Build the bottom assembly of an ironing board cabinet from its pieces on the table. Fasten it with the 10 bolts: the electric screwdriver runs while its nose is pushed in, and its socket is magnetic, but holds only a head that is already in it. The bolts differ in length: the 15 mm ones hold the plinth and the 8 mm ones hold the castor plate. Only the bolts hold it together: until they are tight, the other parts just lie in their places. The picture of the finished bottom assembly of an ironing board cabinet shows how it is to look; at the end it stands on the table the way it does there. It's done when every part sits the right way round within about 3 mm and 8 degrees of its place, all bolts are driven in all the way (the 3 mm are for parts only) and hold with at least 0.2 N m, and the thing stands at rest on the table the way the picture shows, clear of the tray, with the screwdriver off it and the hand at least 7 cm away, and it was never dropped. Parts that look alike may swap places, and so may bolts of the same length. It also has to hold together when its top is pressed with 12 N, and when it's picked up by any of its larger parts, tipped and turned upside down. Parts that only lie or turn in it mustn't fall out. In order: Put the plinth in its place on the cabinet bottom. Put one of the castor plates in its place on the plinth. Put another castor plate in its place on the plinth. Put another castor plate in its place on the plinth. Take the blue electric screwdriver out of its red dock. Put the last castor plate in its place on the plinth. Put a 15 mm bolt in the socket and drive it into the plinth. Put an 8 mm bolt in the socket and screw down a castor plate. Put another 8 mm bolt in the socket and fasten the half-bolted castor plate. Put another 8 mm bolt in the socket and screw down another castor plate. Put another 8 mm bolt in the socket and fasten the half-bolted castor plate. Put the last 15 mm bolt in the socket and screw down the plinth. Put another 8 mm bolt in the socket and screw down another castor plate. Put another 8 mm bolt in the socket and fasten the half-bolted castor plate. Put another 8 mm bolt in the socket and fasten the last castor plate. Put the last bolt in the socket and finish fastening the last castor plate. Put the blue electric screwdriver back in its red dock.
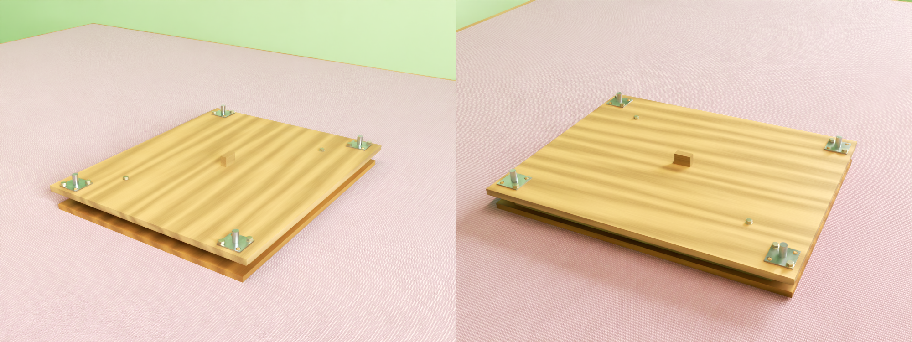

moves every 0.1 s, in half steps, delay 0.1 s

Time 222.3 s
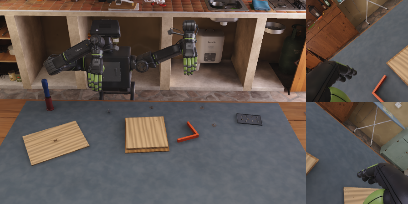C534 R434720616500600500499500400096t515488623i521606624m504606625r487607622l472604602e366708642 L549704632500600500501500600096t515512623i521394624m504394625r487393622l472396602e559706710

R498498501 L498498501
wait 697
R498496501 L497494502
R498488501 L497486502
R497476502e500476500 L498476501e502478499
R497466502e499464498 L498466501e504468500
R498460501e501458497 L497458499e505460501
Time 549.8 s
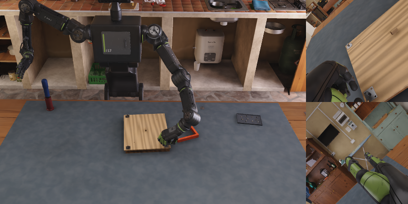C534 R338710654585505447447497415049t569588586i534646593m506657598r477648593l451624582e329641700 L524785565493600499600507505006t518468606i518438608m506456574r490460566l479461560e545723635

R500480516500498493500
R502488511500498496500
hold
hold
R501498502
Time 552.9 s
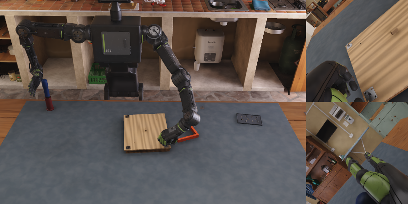C534 R347746657586501449449500414049t569588586i534646593m506657598r477648593l451624582e318677694 L524785565493600499600507505006t518468606i518438608m506456574r490460566l479461560e545723635

R529506501
R526498500
R523496500
R520498502
R513498502
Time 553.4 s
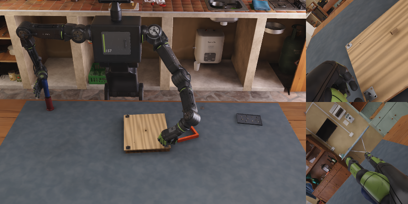C534 R353747657586501449449500414049t569588586i534646593m506657598r477648593l451624582e318678694 L524785565493600499600507505006t518468606i518438608m506456574r490460566l479461560e545723635

R508498502
hold
hold
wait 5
Rt499501500i498492508m500497504r500500501
Rt498503497i494470519m500479517r502490510l501497504
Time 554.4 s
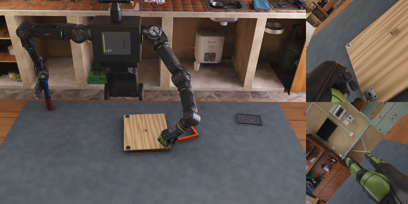C534 R354747657586501449449500414047t569588586i534644596m506656599r477648593l451624582e318678694 L524785565493600499600507505006t518468606i518438608m506456574r490460566l479461560e545723635

Rt497505496i491448514m499452521r506465521l506484514
Rt498505495i492450500m499442509r508447514l512466515
Rt497505496i495469493m500455495r506452501l514455505
Rm500477493r503470494
Rt498503497i500496498m500491496l504484496
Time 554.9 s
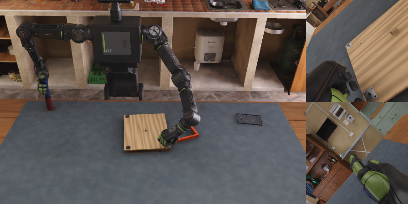C534 R354747657586501449449500414000t565595580i523582606m505587613r486585609l467576594e318678694 L524785565493600499600507505006t518468606i518438608m506456574r490460566l479461560e545723635

Rr501493497l502493497
hold
Rt500499501
Rt500499502i499490495m500489495r501490495l501491495
Ri499487493m500486492r501487492l501489493
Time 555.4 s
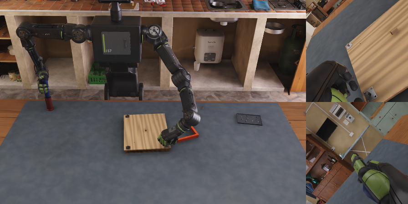C534 R354747657586501449449500414000t564596579i523577603m505581610r487575604l469566590e318678694 L524785565493600499600507505006t518468606i518438608m506456574r490460566l479461560e545723635

Ri499487492m500487492r500487492l501490493
Ri500489491m500488490r500489491l501492492
Ri500491491m500490490r500490490l501493491
Ri500492490m500491489r501492489
Ri500494490m500493489r500494489l500502502
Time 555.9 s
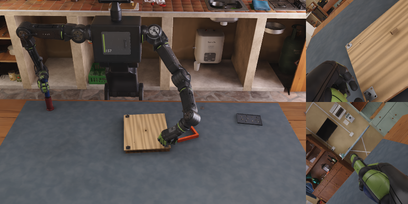C534 R354747656586500449449500414000t564596580i522558588m505560593r488556588l471553579e318678694 L524785565493600499600507505006t518468606i518438608m506456574r490460566l479461560e545723635

Ri500494490m500493489r500494489
Ri500494489m500493488r500495491
Ri500501502m500494488r500501501
Ri500500499m500498497r500500499l500499499
Ri500500499
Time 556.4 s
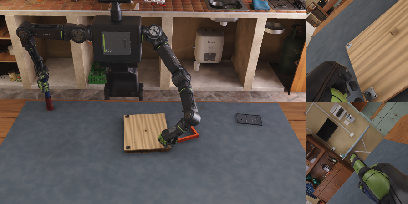C534 R354747657586501449449500414000t565595580i522554581m505552581r488552582l470555582e318678694 L524785565493600499600507505006t518468606i518438608m506456574r490460566l479461560e545723635

Ri500499498l500498498
Ri500499497m500499497r500499497l500498498
Rm500499496l500498497 L501498502
R499498503i500499496r500498496l500498497
R499496503i500498496
R500488504m500499496
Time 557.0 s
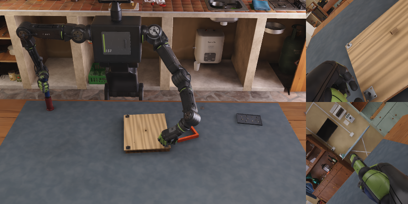C534 R354747656586501449449500414000t565595580i522552579m505552580r488551581l470552578e318678694 L524785565493600499600507505006t518468606i518438608m506456574r490460566l479461560e545723635

R500480504m500499496
R499470503i500499496m500499496r500498497l500499498
R499460503m500499496
R502448503i500499496m500499496r500499497
R504440502i500499496m500499496r500499496l500499498
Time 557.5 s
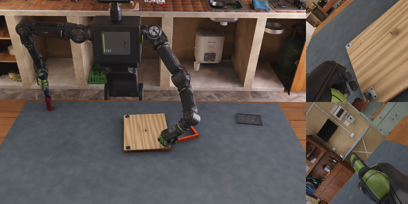C534 R354740657586500449449500414000t565595580i522551579m505550579r488549579l470551577e319669696 L524785565493600499600507505006t518468606i518438608m506456574r490460566l479461560e545723635

R503438501
R503438501i500499496r500499497
R501438502m500499496r500499497
R501438502i500499496l501499498
R501446502m500499495
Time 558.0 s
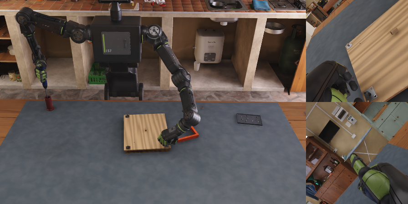C534 R354724657586501449449500414000t565595580i522550578m505549579r488548579l470550576e323653697 L524785565493600499600507505006t518468606i518438608m506456574r490460566l479461560e545723635

R502458503r500499496
R502470503
R502480503i500499496m500499495l500499498
R501488502r500499496
hold
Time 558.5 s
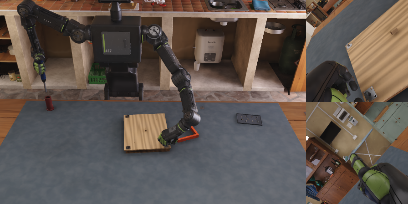C534 R354716657586500449449500414000t566595580i522549578m505548579r488547578l471549575e326646698 L524785565493600499600507505006t518468606i518438608m506456574r490460566l479461560e545723635

Ri500499495l500499498
Rr500499496
hold
R502496503
Rm500499495r500499496l500499498
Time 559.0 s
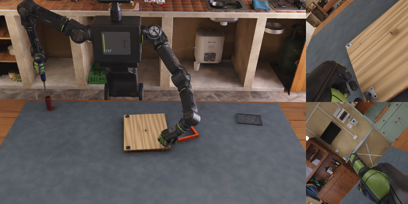C534 R354715657586500449449500414000t566595580i522549578m505548578r488546578l471548574e326646698 L524785565493600499600507505006t518468606i518438608m506456574r490460566l479461560e545723635

hold
hold
Rr500499496
Rl500499498
hold
hold
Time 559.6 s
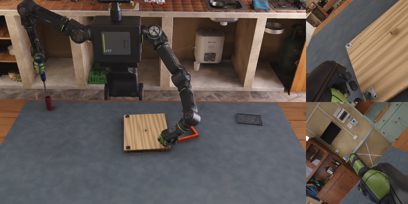C534 R354715657586500449449500414000t566595580i522548578m505547578r488545577l471547574e326646698 L524785565493600499600507505006t518468606i518438608m506456574r490460566l479461560e545723635

Rr500499496
hold
hold
Rl500499498
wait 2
Rm500500495
hold
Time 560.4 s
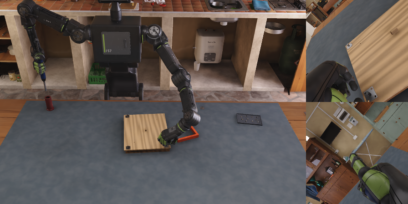C534 R354715657586500449449500414000t566595580i522548578m505547578r488545577l471547573e326646698 L524785565493600499600507505006t518468606i518438608m506456574r490460566l479461560e545723635

hold
hold
hold
hold
hold
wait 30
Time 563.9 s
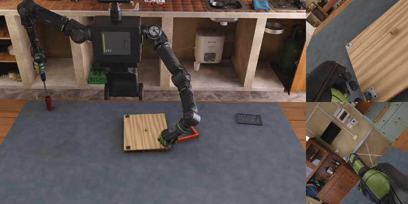C534 R354715657586500449449500414000t566595580i522548578m505547578r488545577l471547573e326646698 L524785565493600499600507505006t518468606i518438608m506456574r490460566l479461560e545723635

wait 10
L501496502
L502492503
L507488507498496501500
L512486516498488501500
L519484528500478500500
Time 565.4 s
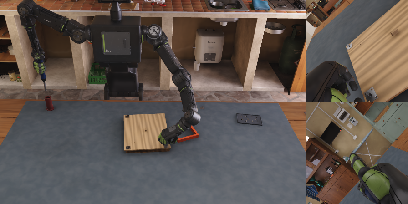C534 R354715657586500449449500414000t566595580i522548578m505547578r488545577l471547573e326646698 L525783566493600498600507507006t518468606i518438608m506456574r490460566l479461560e549724639

L525482541500468500500
L532484553500460500500
L537488564500452500500
L539494568500448500500
R501498502 L540496569501446502500
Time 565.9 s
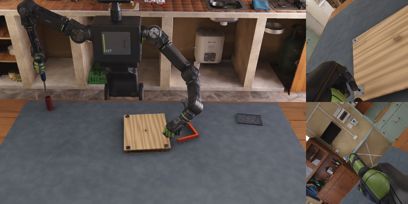C534 R354715657586500449449500414000t566595580i522548578m505547578r488545577l471547573e326646698 L533780579495600496591506542006t518468606i518438608m506456574r490460566l479461560e566727665

L542498568501446502500
L540498569500446500500
L539498568500446500500
L539500568503446501500
L538502566503450501500e535418561
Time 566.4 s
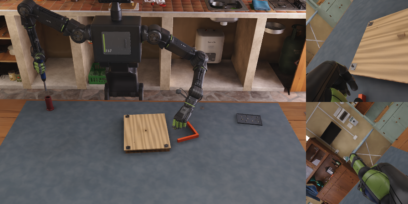C534 R354715657586500449449500414000t566595580i522548578m505547578r488545577l471547573e326646698 L544779597498600494559506581006t518468606i518438608m506456574r490460566l479461560e580713690

L530502561501454502500e518446560
L527502559501454502500
L532502565503450501500
L540502569503446501500
L544502572502444499500
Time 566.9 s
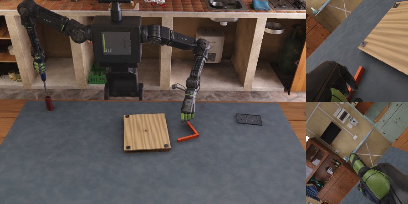C534 R354715657586500449449500414000t566595580i522548578m505547578r488545577l471547573e326646698 L553779614499600494518506598006t518468606i518438608m506456574r490460566l479461560e576712713

L544504572503444498500
L541504571504444500500
L541504571503442501500
L541506571503442501500
L538506570504444502500
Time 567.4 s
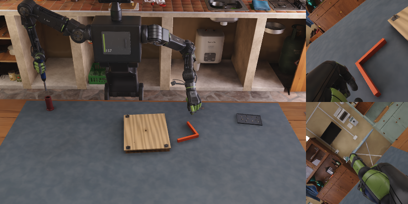C534 R354715657586500449449500414000t566595580i522548578m505547578r488545577l471547573e326646698 L563779631502600494471506596006t518468606i518438608m506456574r490460566l479461560e560722732

L537504569504444502500
L537504569504444502500
L537506569504444502500
L536508567503444501500
L533514566503446501500
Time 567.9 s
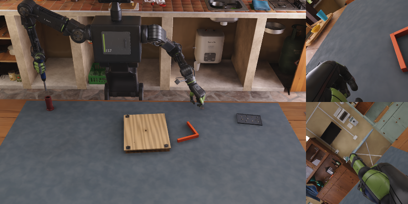C534 R354715657586500449449500414000t566595580i522548578m505547578r488545577l471547573e326646698 L575779652504600497424505565006t518468606i518438608m506456574r490460566l479461560e535732744

L532520565502446503500e443526499
L531530558502446503500
L530536552501450502500e458526486
L525540541501458502500e479516489
L519538531501466502500e496506493
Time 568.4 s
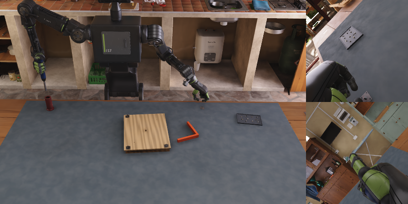C534 R354715657586500449449500414000t566595580i522548578m505547578r488545577l471547573e326646698 L583785668503600499403503522006t518468606i518438608m506456574r490460566l479461560e524738742

L511534519503478501500e502502496
L508526509502488499500e506498499
L504516502e511496503
L502508499500498500500
Le508494502
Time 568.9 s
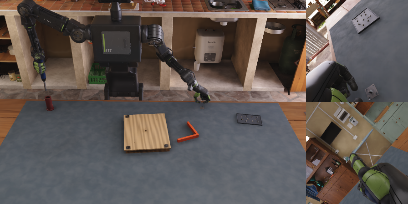C534 R354715657586500449449500414000t566595580i522548578m505547578r488545577l471547573e326646698 L586792672503600500400503507006t518468606i518438608m506456574r490460566l479461560e525738742

hold
L502500499
hold
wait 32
L502500496
L502502492
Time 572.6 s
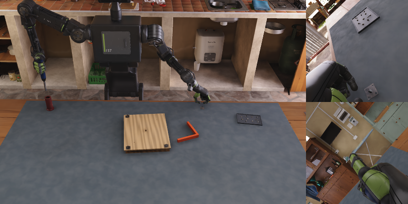C534 R354715657586500449449500414000t566595580i522548578m505547578r488545577l471547573e326646698 L586792672503600500400503507006t518468606i518438608m506456574r490460566l479461560e526737742

L503504486i500501500
L506508482501502502500
L505512481t500499499i500502499
L504514484t500496499i500503499m500500497r500500498l500499498
L504516488i500503499r500500497l501500497
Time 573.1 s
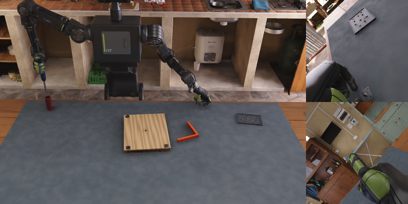C534 R354715657586500449449500414000t566595580i522548578m505547578r488545577l471547573e326646698 L586794668502600500400502508005t518467606i518439607m506456574r490460566l479461559e528739739

L503516493m500500497r500500497l501500497
L501514497t500501501i500499501m500500502r500500502l500500502
L501510497t500502501r500500502l500500502
Lr500500502
L502502499m500500501r500500501l500500501
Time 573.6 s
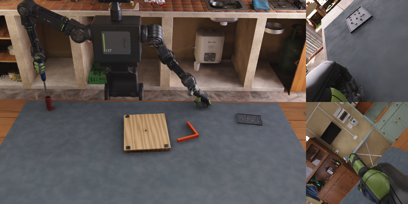C534 R354715657586500449449500414000t566595580i522548578m505547578r488545577l471547573e326646698 L586798667502600500400502508003t518466606i518440608m507457573r490460565l479461559e527740738

hold
hold
hold
hold
hold
hold
L502502499
hold
hold
L502502499
hold
hold
hold
Li499500500
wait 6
Lt500501501
Li499499501
hold
hold
hold
Lt499500501
hold
hold
L503502498t500501500
L502500496
hold
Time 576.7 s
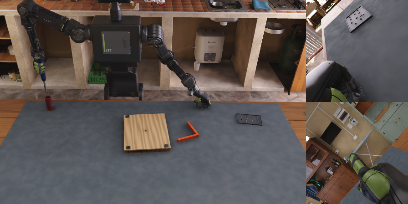C534 R354715657586500449449500414000t566595580i522548578m505547578r488545577l471547573e326646698 L586798667502600500400502508003t517466607i518440608m507457574r490460566l479461560e527741738

hold
Lt500499500
hold
L502500499
hold
hold
hold
Li500501500
Li500501499
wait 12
Lt500500499
Lt501497498i501503499m500500499r500500498l500500499
Lm500500497r500500497l500500497
Lm500500497r500500497
